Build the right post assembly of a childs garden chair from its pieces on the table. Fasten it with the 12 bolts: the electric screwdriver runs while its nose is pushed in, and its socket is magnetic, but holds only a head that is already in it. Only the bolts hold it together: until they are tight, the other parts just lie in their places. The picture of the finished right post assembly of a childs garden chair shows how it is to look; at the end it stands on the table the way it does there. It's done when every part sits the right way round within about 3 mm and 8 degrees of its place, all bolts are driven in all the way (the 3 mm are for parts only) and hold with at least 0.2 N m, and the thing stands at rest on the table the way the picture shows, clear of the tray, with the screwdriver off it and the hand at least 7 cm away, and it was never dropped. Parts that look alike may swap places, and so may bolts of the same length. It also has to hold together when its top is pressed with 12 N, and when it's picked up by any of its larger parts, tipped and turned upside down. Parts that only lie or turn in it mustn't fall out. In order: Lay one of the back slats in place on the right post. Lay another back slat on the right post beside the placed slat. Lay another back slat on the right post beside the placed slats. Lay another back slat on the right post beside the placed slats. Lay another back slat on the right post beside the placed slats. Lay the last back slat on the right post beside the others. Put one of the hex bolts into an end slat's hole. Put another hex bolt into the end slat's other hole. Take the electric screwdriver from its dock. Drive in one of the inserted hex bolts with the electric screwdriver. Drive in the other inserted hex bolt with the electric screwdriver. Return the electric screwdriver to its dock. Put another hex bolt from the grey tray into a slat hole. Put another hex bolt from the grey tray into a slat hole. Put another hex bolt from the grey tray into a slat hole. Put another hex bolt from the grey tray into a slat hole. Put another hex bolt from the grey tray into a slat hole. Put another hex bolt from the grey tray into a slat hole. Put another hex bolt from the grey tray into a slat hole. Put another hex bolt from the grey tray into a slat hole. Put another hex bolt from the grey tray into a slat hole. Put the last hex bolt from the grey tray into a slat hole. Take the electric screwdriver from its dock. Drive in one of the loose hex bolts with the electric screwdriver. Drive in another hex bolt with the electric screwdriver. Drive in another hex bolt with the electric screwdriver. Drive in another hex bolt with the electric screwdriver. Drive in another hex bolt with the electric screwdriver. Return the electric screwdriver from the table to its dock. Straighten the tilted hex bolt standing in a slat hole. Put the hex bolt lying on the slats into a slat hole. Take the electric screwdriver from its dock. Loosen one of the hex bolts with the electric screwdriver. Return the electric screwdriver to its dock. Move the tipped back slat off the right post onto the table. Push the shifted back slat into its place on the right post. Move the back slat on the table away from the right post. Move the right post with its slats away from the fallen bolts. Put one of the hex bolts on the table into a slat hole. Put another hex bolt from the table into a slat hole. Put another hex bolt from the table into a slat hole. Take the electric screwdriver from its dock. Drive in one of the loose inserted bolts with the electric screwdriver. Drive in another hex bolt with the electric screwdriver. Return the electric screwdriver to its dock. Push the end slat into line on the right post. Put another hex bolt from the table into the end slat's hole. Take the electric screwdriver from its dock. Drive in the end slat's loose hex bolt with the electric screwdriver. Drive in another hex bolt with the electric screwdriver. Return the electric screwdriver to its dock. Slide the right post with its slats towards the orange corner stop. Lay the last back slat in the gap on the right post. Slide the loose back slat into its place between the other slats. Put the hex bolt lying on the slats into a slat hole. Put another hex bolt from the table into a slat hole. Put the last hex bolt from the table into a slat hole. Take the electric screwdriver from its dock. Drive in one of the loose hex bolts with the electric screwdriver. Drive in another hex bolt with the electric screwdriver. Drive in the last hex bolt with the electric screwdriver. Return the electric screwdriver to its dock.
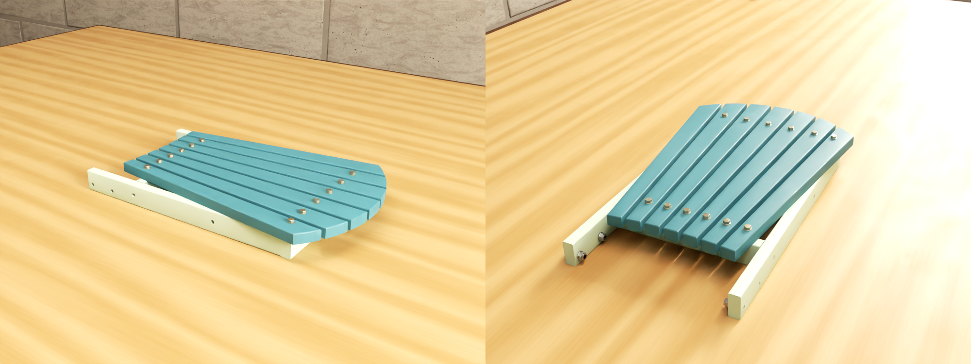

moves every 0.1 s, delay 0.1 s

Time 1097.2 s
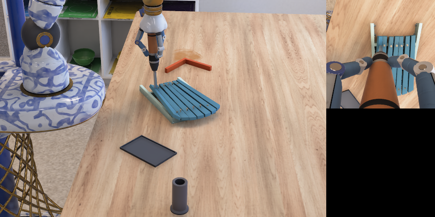C529 R493684680500600507600500493029t500477645i520510645m484514643e443568640

hold
R499513500
hold
R499514500
hold
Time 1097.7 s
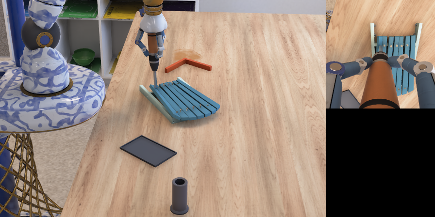C529 R493684680500600507600501493029t500477645i520510645m484514643e443568640

hold
hold
hold
hold
hold
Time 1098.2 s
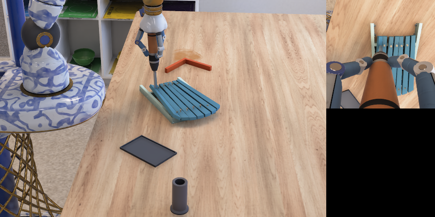C529 R493684680500600507600501493029t500477645i520510645m484514643e443568640

hold
hold
hold
hold
hold
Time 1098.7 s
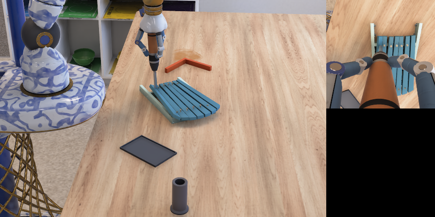C529 R493684680500600507600501493029t500477645i520510645m484514643e443568640

hold
hold
R499510500
R499504500
R499499500
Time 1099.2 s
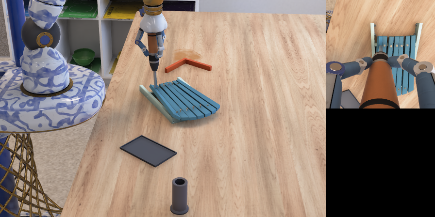C529 R493684680500600506600501493029t500477645i520510645m484514643e443568640

R499495499
R498495499
hold
hold
hold
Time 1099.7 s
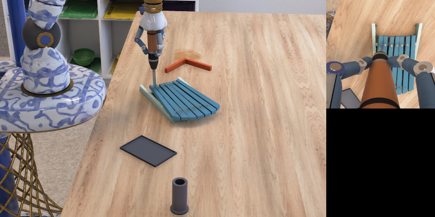C529 R492682680499600506600502493029t500477645i520510645m483513643e442568639

hold
hold
hold
R500499500
R500498500
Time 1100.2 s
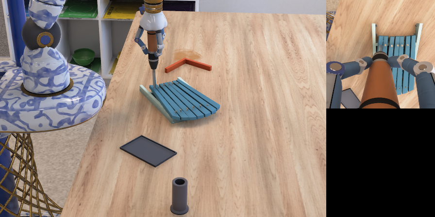C529 R492682680499600506600502493029t500477645i520510645m483513643e442568639

hold
Rm520485487
hold
hold
Rm521486487
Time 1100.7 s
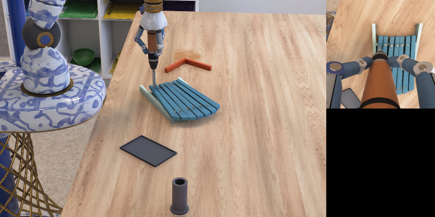C529 R492682680498600506600502493029t500476645i520510645m483513644e442568639

hold
hold
hold
hold
hold
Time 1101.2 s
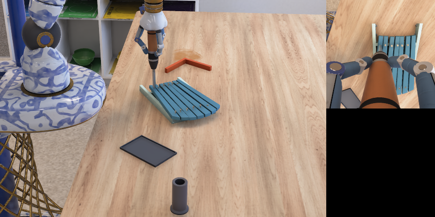C529 R492682680498600506600502493029t500476645i520510645m483513644e442568639

hold
Ri476486485
hold
hold
hold
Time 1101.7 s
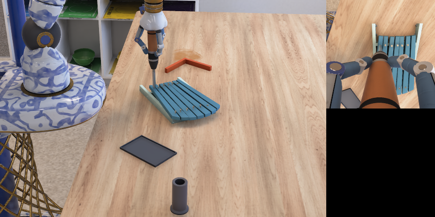C529 R492682680498600506600502493029t500476645i520510645m483513644e442568639

hold
hold
hold
hold
hold
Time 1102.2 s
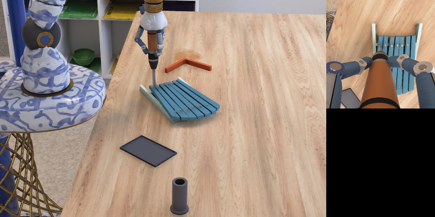C529 R492682680498600506600502493029t500476645i520510645m483513644e442568639

hold
hold
hold
hold
hold
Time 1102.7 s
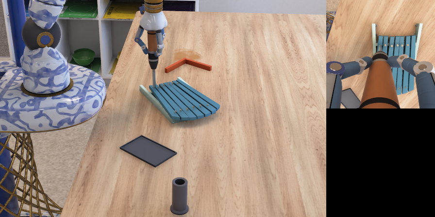C529 R492682680498600506600502493029t500476645i520510645m483513644e442568639

hold
hold
hold
hold
hold
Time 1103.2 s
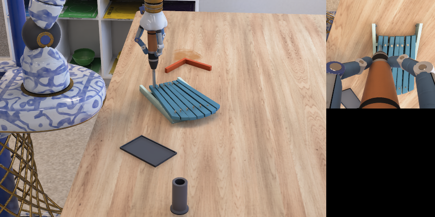C529 R492682680498600506600502493029t500476645i520510645m483513644e442568639

hold
hold
hold
hold
hold
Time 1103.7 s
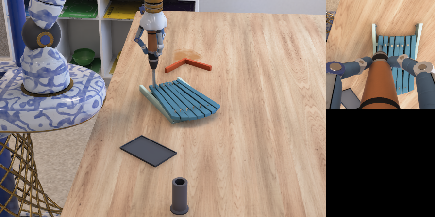C529 R492682680498600506600502493029t500476645i520510645m483513644e442568639

R500499499500500501500
hold
R501498499500500502500
hold
hold
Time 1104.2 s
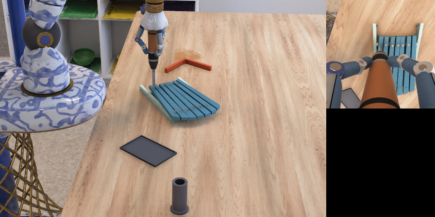C529 R493682680496600506600504493029t500476645i520510645m483514644e443568639

hold
hold
hold
hold
hold
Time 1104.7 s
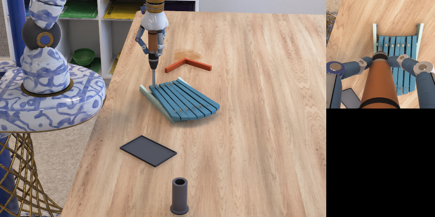C529 R493682680496600506600504493029t500476645i520510645m483514644e443568639

hold
hold
hold
hold
hold
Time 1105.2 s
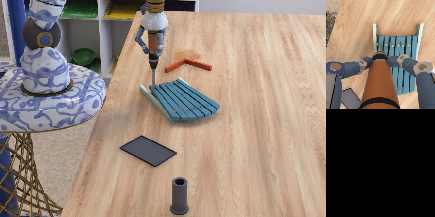C529 R493682680496600506600504493029t500476645i520510645m483514644e443568639

hold
hold
hold
hold
hold
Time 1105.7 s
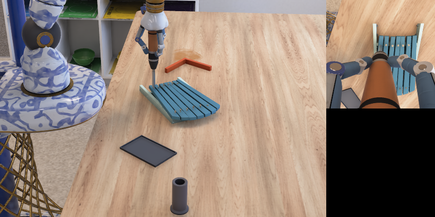C529 R493682680496600506600504493029t500476645i520510645m483514644e443568639

hold
hold
hold
hold
hold
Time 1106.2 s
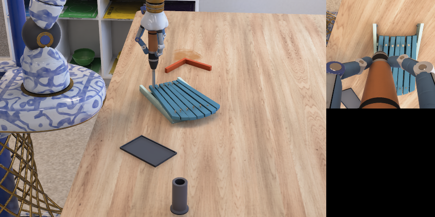C529 R493682680496600506600504493029t500476645i520510645m483514644e443568639

hold
hold
hold
hold
hold
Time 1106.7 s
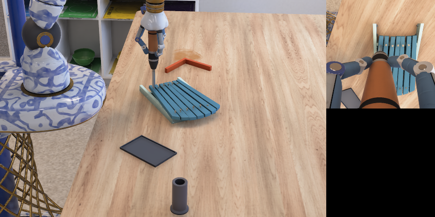C529 R493682680496600506600504493029t500476645i520510645m483514644e443568639

hold
hold
hold
hold
hold
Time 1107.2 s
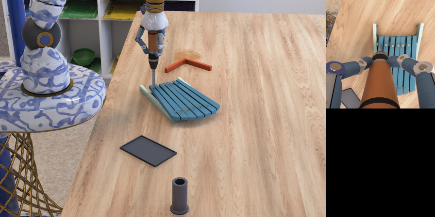C529 R493682680496600506600504493029t500476645i520510645m483514644e443568639

hold
R500500500
R500503500
R499505500
R499506500
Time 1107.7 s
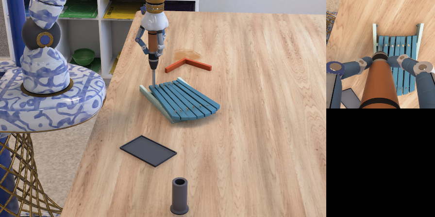C529 R493682680496600506600504493029t500476645i520510645m483514644e443568639

R500505500
R500504499
R500504499
R500505499
R500505500
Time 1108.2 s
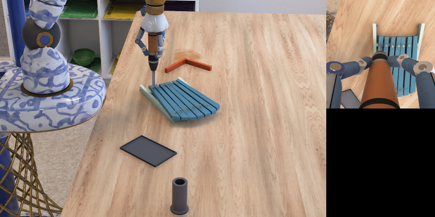C529 R493684680496600506600504493029t500476645i520509645m484513643e444568640

R500505500m521486487
R500506500
Ri476487486
hold
hold
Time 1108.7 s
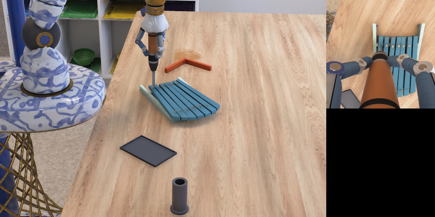C529 R493684680496600506600504493029t500476645i520509645m484514643e445569640

Ri475488486
hold
hold
hold
hold
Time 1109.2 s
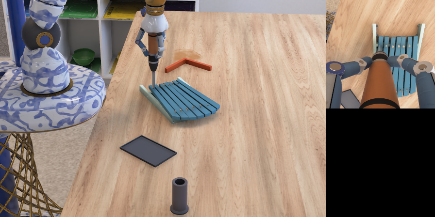C529 R493684680496600506600504493029t500476645i520509645m484514643e445569640

R499506500
R499509500
R500511500
R500511499i475488485m519485488
R500512500
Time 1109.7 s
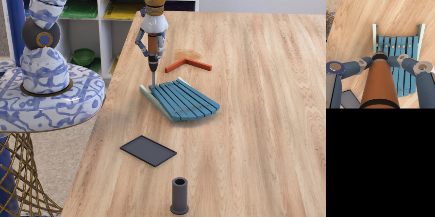C529 R493684680496600506600504493029t500476645i520509645m484513643e445569640

R500512500
hold
R500513500
hold
hold
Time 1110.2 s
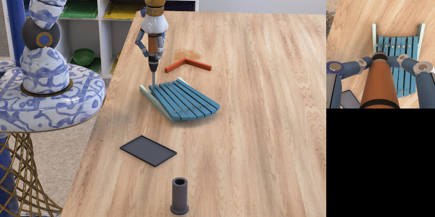C529 R493685680496600506600504493029t500476645i520509645m484513643e445569640

hold
hold
R499513499
hold
hold
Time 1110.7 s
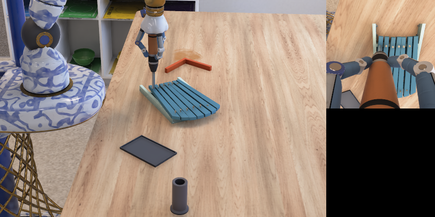C529 R493685680497600507600504493029t500476645i520509645m484513643e445569640

R500513500
hold
hold
hold
R500513500
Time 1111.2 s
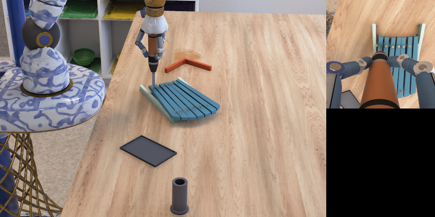C529 R493685680496600506600504493029t500476645i520509645m484513643e445569640

hold
hold
hold
R499513499
hold
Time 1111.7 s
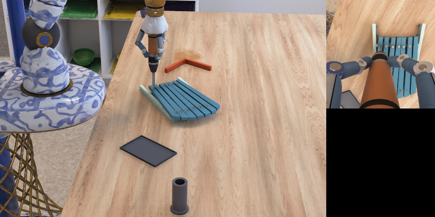C529 R493685680496600506600504493029t500476645i520509645m484513643e445569640

R500513500
R500513500
hold
Rm518484488
hold
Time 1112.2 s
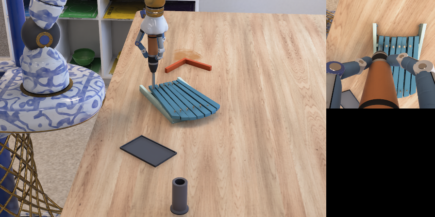C529 R492685680496600506600504494029t500476645i522507645m485514643e445569640

hold
hold
hold
hold
R500514500
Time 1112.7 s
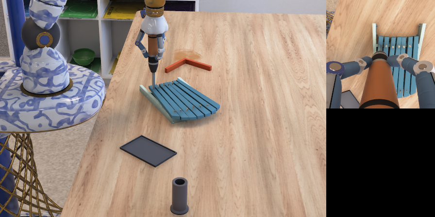C529 R493685680497600506600504493029t500476645i521508645m485514643e445569640

hold
hold
hold
hold
hold
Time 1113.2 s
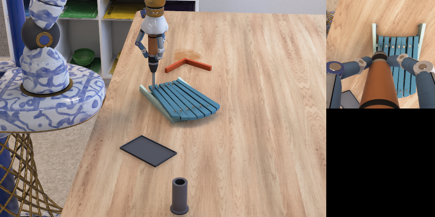C529 R493685680497600506600504493029t500476645i521508645m485513643e445569640

hold
hold
hold
hold
hold
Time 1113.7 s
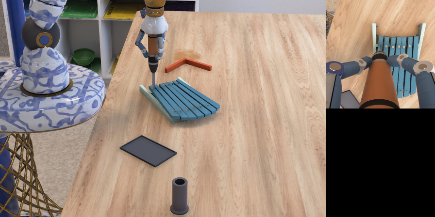C529 R493685680497600506600504493029t500476645i521508645m484513643e445569640

hold
hold
hold
R500512500
R500507500
R498502500500500499500
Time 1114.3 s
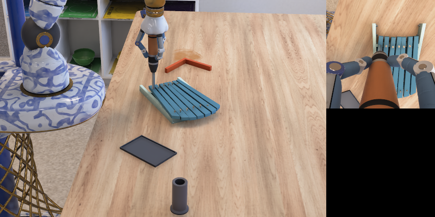C529 R493685680496600506600504493029t500476645i521508645m484514643e445569640

R491500502499500494500
R484498503498501488500
R480500503497501485500
R479503504497500485500
R480504504497500485500
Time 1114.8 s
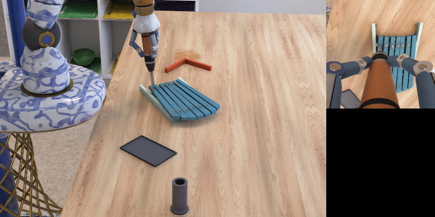C529 R487684681513599504599487492029t500476645i521509645m484514644e433565640

R482504504497500486500
R489502502498500492500i475488485m520485487
R496499501
R499495500500500500500
R502492499500500501500
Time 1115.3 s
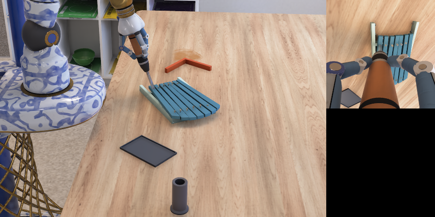C529 R481685681529596502596472493029t500476645i521509645m484514644e427564641

R510488498501500505500
R521486499502500510500
R528489500503500513500
R530494501503500513500
R532497500503500512500
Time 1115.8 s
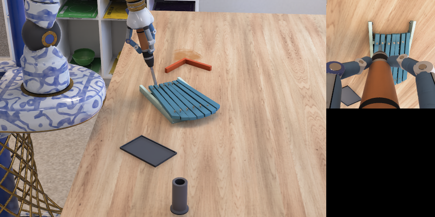C529 R490680682514599504599486493029t500476645i521509645m484514644e435565640

R531497500503500511500
R527498500502500510500
R521499500502500508500
R512499499
Ri475487485
